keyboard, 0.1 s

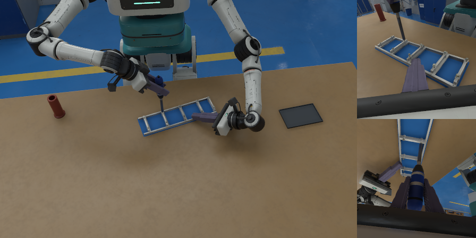R -106 1004 941, 59 77 22, -35 0 94, 30. L 13 1133 905, -81 39 44, 48 0 88, 0. Base. Camera 1920, -4 78 62, 100 5 0

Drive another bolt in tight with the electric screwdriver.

R> d1 w1 x30
